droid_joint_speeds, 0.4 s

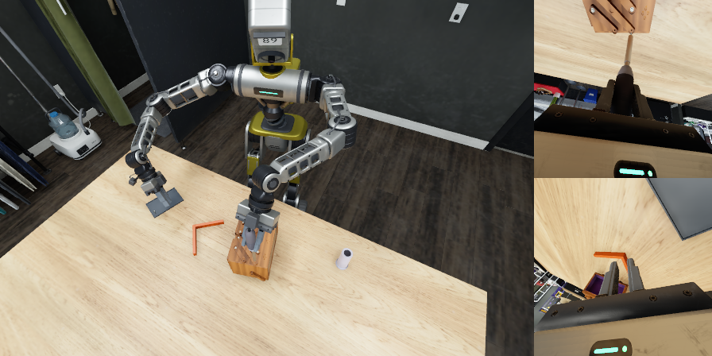R joints 49 63 -56 81 -81 62 71, 513 -336 120, 29 46 -84, -84 -30 -45, 16. L joints 100 17 -99 59 -97 61 -146, 679 90 296, 54 -11 -83, 21 98 0, 29. Torso joints 426. Base. Camera 969 240 1000, -60 -18 -78, -25 97 -3

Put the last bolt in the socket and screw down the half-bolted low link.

[0.24, -0.16, -0.20, -0.38, -0.37, 0.35, 1.23, 0.85, 0.00, 0.00, 0.00, 0.00, 0.00, 0.00, 0.00, 0.82, 0.000, 0.000, 0.000, 0.000]
